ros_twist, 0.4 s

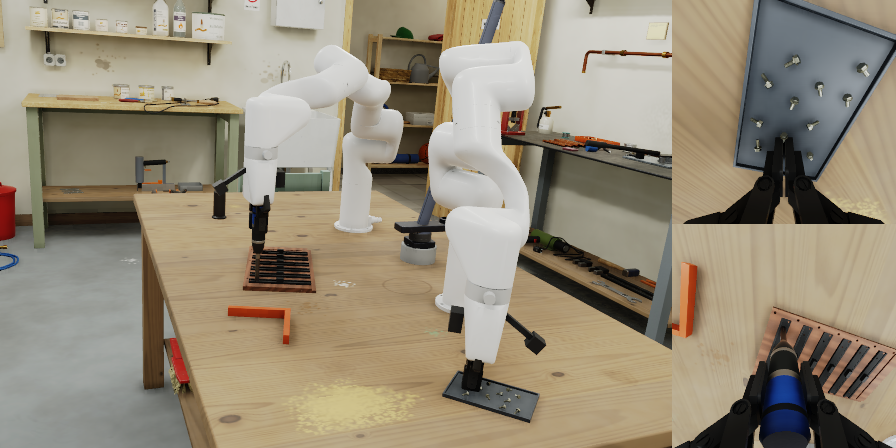R 502 115 163, -1 -2 -100, 5 -100 2, 31. L 255 667 28, 3 -2 -100, 53 85 0, 2. Camera 873 1490 560, -37 -89 -27, -93 36 7

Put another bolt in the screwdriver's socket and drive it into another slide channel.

right_twist: {linear: {x: 0.000, y: -0.001, z: 0.021}, angular: {x: 0.00, y: 0.00, z: 0.00}}
right_gripper: {position: 0.000}
left_twist: {linear: {x: 0.000, y: 0.000, z: 0.000}, angular: {x: 0.00, y: 0.00, z: 0.00}}
left_gripper: {position: 0.000}
